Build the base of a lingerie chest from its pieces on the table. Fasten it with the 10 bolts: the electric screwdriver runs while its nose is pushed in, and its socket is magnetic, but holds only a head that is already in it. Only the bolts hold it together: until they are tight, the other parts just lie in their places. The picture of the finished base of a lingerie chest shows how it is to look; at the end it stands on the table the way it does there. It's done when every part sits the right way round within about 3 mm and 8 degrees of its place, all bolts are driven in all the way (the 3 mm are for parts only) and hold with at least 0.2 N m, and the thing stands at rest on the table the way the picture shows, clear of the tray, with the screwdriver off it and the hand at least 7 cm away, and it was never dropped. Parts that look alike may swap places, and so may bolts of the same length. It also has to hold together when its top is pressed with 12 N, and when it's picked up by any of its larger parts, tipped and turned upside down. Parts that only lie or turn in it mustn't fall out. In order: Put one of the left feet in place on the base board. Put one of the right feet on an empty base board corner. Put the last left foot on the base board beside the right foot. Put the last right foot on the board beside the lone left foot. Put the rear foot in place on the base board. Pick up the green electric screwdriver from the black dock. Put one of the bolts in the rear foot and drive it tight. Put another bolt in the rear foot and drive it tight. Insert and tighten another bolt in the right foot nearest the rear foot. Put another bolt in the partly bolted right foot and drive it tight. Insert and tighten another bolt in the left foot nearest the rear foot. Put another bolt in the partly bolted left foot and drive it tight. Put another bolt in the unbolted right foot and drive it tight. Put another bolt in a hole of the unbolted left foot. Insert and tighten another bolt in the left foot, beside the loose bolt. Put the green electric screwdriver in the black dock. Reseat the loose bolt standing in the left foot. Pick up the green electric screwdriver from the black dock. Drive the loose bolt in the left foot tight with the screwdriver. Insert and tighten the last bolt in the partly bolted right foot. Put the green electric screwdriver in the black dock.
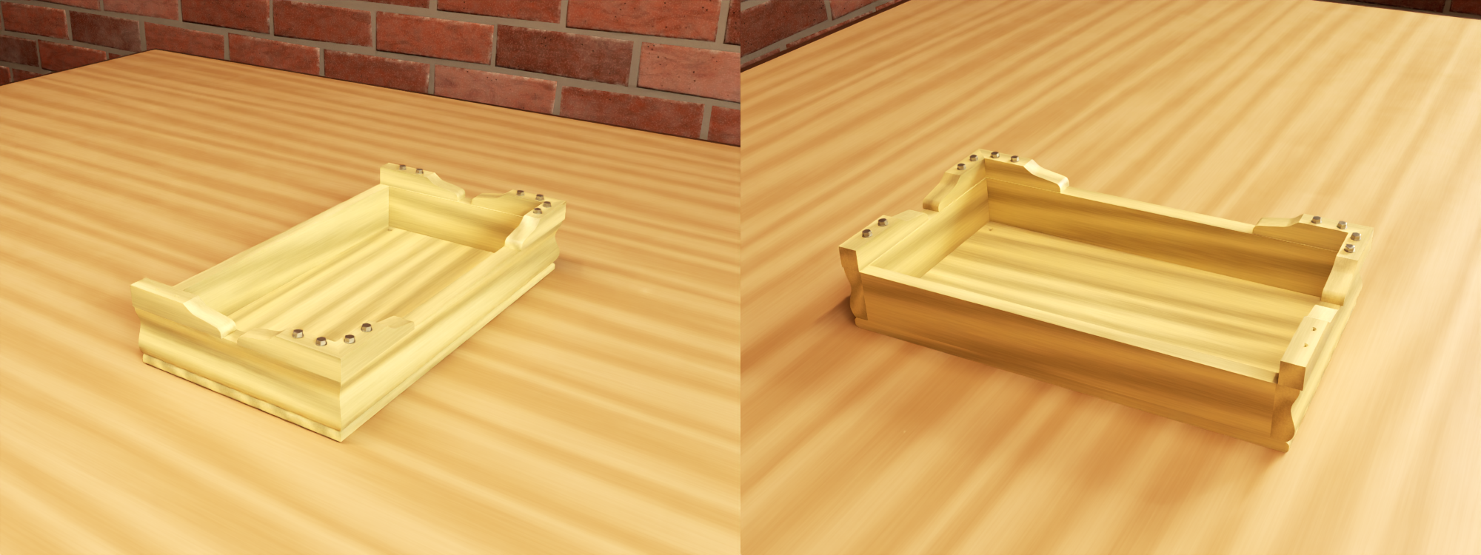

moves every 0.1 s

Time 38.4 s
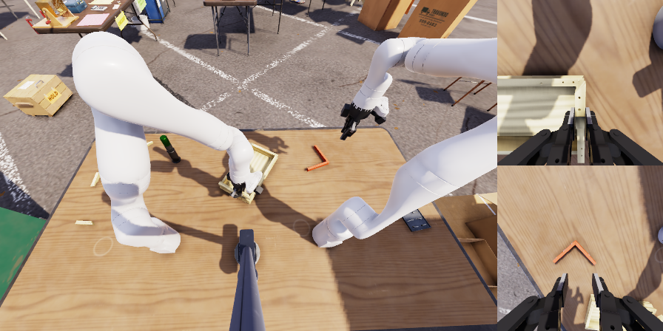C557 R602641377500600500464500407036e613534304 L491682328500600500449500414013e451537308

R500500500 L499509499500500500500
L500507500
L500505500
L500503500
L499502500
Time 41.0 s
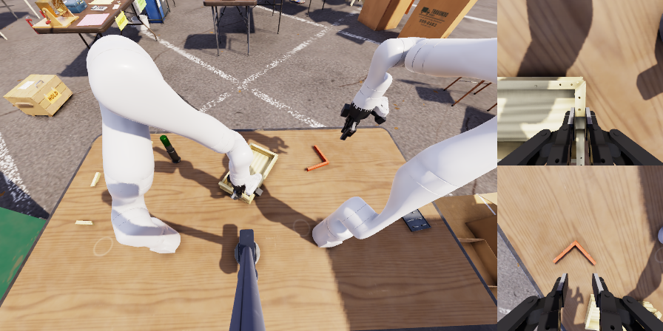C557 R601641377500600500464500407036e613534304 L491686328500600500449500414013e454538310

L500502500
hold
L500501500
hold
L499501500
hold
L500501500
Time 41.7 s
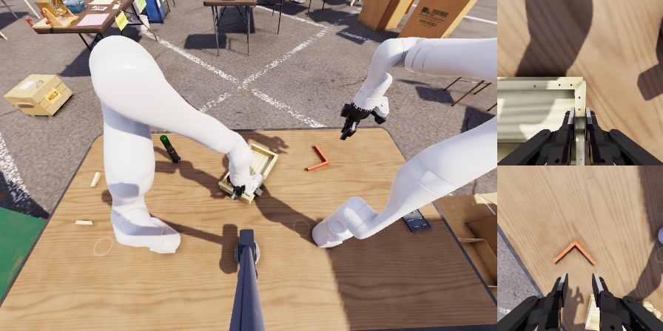C557 R601641377500600500464500407036e613534304 L491686328500600500449500414013e454539310

L500502500
L500502500
L500502500
L500502500
L500502500
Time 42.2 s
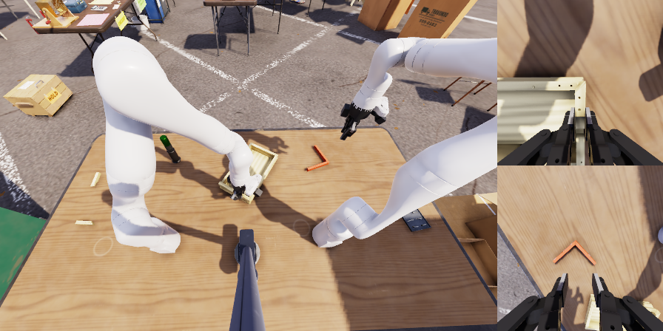C557 R601641377500600500464500407036e613534304 L491687328500600500449500414013e455539311

L500502500
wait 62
L500502500500500500514
L500502500500500500511
hold
hold
L500499500
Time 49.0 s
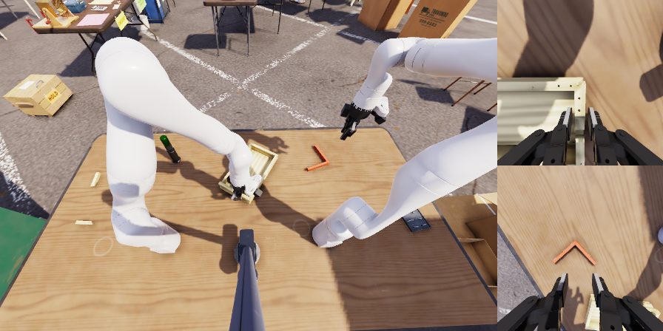C557 R601641377500600500464500407036e613534304 L491688328500600500449500414024e456540311

L500496500
L500492500
L499485501
L496480501500499500512
L488476504
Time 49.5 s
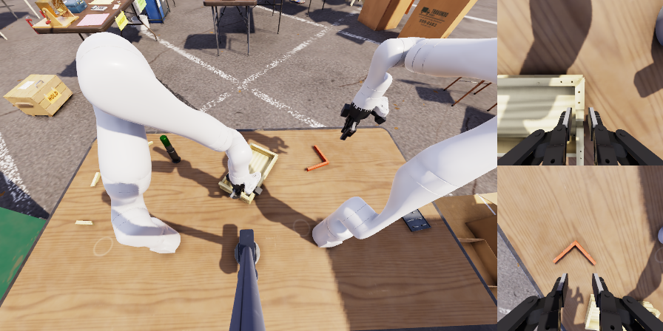C557 R601641377500600500464500407036e613534304 L490682328500600501449501414024e450537308

L477475507500498501500
L464477511500495501500
L456480513500493500500
L451484514499490500500
L452487515499489500500
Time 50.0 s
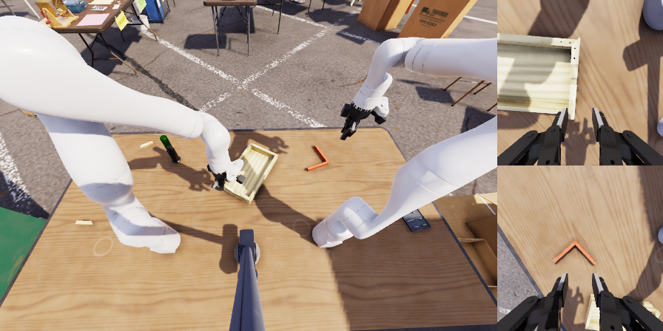C557 R601641377500600500464500407036e613534304 L474671333500600501456501410036e432530302

L451490515500488500500
L452491515500488500500
L451491515500488501500
L451491515500488501500
L451491515500488501500
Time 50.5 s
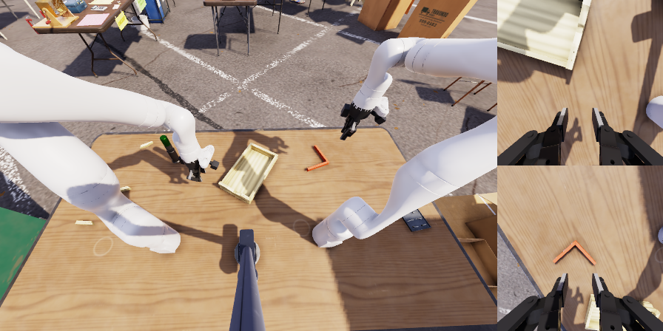C557 R601641377500600500464500407036e613534304 L446666342500600500479500402036e420528294

L451492516500488501500
L451492517500488501500
L452493518500488500500
L453495520500488500500
L453498522500488501500e502502516
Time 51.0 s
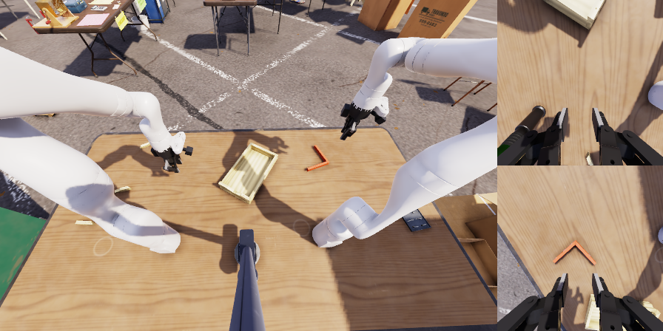C557 R601641377500600500464500407036e613534304 L423662350501600500498500400036e416527294

L454500524500488501500
L455501525500489501500
L456503527500489501500
L457505529500488501500
L458508531500488500500
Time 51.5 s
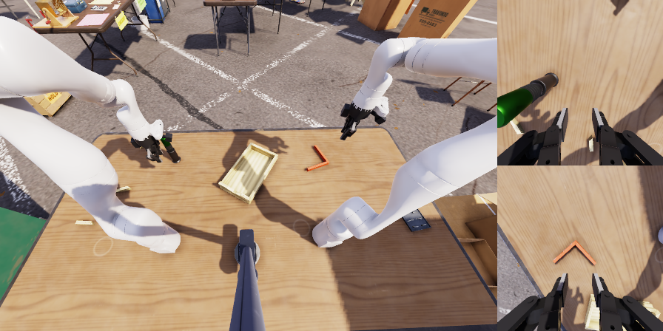C557 R601641377500600500464500407036e613534304 L397663365500600500522500402036e416530309

L459510532500488500500
L461511533500488500500
L461511533500488500500
L461511533500488500500e488520539
L462512533501488500500
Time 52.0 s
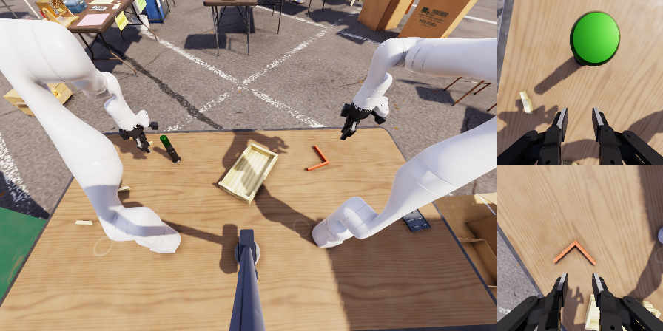C557 R601641377500600500464500407036e613534304 L378667380500600499541499409036e409539331

L462512533501489500500
L460512533501489501500
L461512534500489500500
L463513533500490500500
L466513528501493500500
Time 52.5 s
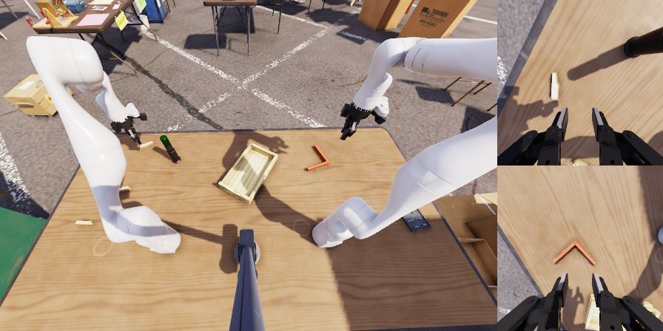C557 R601641377500600500464500407036e613534304 L358674398500600499558499419036e399553349

L473513524501496500500
L479512519
L486512514
L491510508
L496508503
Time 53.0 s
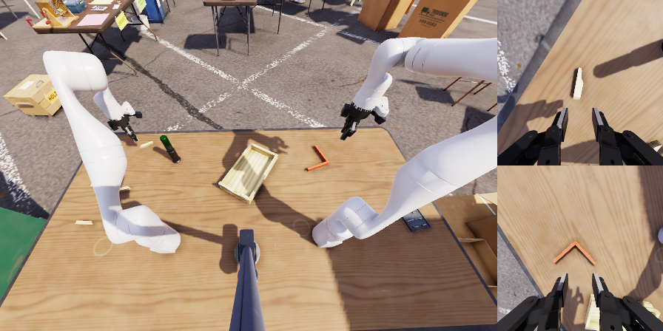C557 R601641377500600500464500407036e613534304 L346681409501600499563499422036e391563357

L499505501e503502503
L500503500
hold
L500500500500499500500
hold
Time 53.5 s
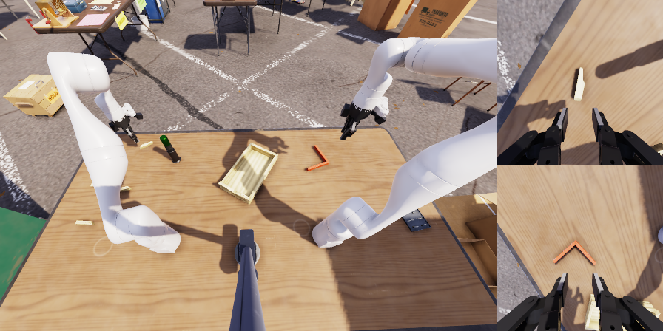C557 R601641377500600500464500407036e613534304 L345682409500600500563500422036e392564358

hold
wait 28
L500501500
L500503500501501499500
L500505500501501498500
L498507499503502495500
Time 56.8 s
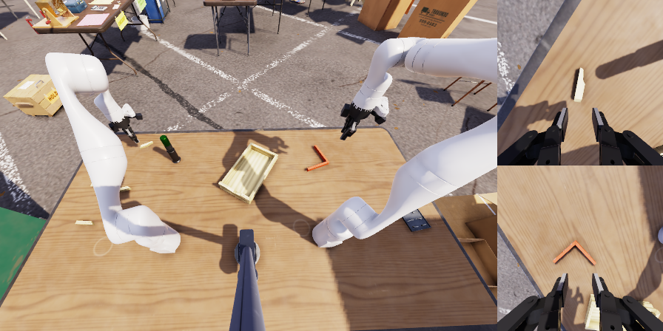C557 R601641377500600500464500407036e613534304 L345684409502600501562499422036e390564358

L499508501505504491500
L497512499507505488500
L499514501509507485500
L498515500511507484500
L497513501512507484500
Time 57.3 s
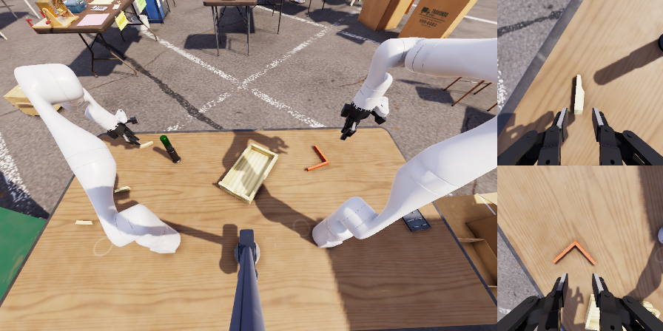C557 R601641377500600500464500407036e613534304 L345689409524596512554497416036e372568353

L498512501511506485500
L499511501509504488500
L499509501507503491500
L499508500506502494500
L499508500503501497500
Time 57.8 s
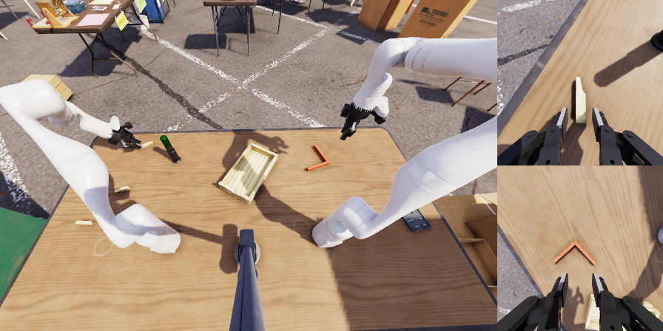C557 R601641377500600500464500407036e613534304 L344695409543587524547501412036e355577348

L500508500
L501507501
L500505500
L500503500
L500502500
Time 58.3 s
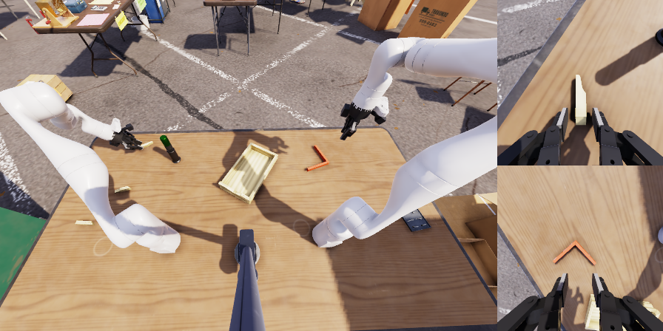C557 R601641377500600500464500407036e613534304 L344698410544587524547501412036e353579348

hold
L500501500500500500464
hold
L500500500
hold
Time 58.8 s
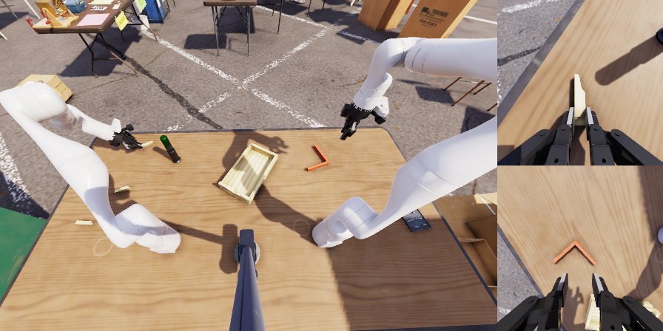C557 R601641377500600500464500407036e613534304 L344699409544587524547500412015e353579348

hold
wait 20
L500498500
L500495500
L500489500
L500483500
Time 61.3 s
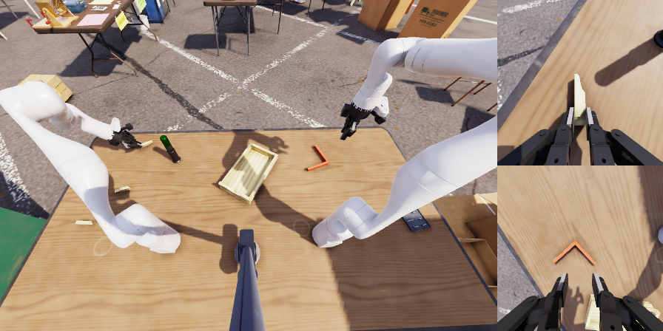C557 R601641377500600500464500407036e613534304 L344696409544587524547501412015e354578348

L504476500500500499500
L512470500e514482496
L522466501498498497500
L532465502496496495500
L537467501495494494500
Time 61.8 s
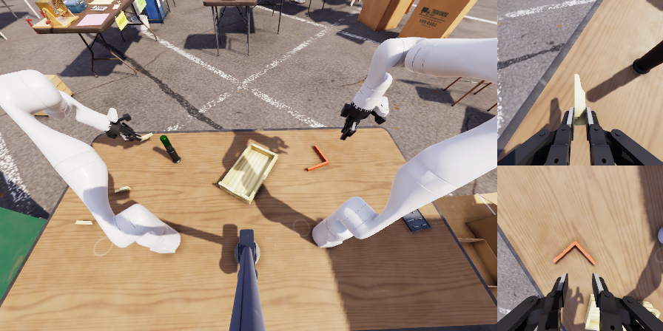C557 R601641377500600500464500407036e613534304 L352681410546586523550496413015e361568345

L540469501494493492500
R498500500 L541471502494493491500
R495500500 L543474502493493491500
R489500501500501500500 L544474503494493491500
R484499501500503501500 L545475501493493491500
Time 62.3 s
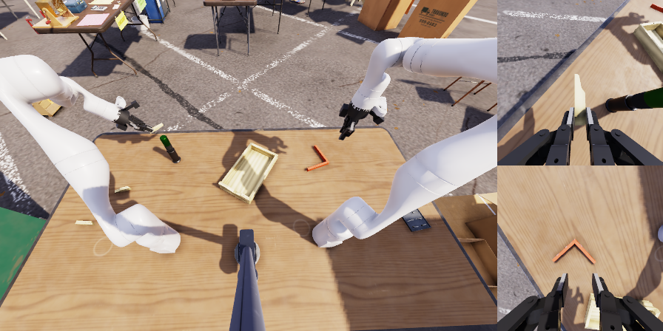C557 R599641377500600500463500407036e612533305 L375666411556581520559479422015e372558343

R478498502501506502496 L543476500493492492500e521486497
R473498502501509503500 L544475501493493492500
R466497502501514505500 L544475500493493492500
R462497503500519507500 L544477499492493491500
R460497503500521507500 L547479497492494491500
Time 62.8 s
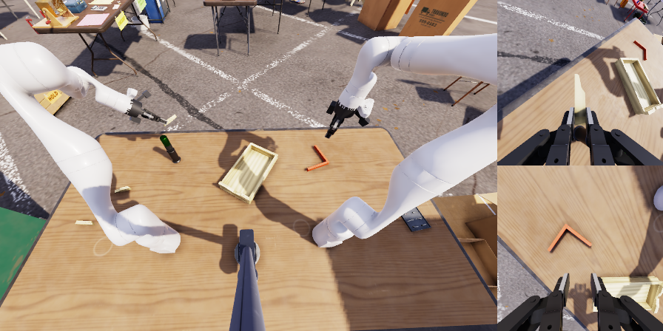C557 R584640378493600501445497417032e607532306 L398653411564574518564460435015e382551340

R460497504500522508500 L547481494492494492500
R459497504500521508500 L548483492492494492500
R460497504499521508500 L548487489492494492500
R459497503498521509500e494499503 L548491486492494492500
R459496503498522509500 L548493484492494492500
